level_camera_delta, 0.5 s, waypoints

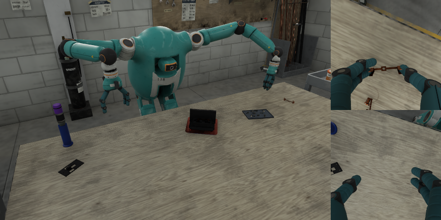R -249 480 951, 0 100 0, 74 0 67, 99, tips 0 -59 145, 12 58 147, -12 58 147. L 693 622 1462, -10 99 -9, 70 14 70, 49, tips 0 35 145, 12 -26 146, -12 -37 147. Base. Camera 664, -1 47 88, 100 3 0

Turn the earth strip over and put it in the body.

R501501500500500500501t500500500i500500500m500500500 L420500430482449551486t500493499i500500500m500511499
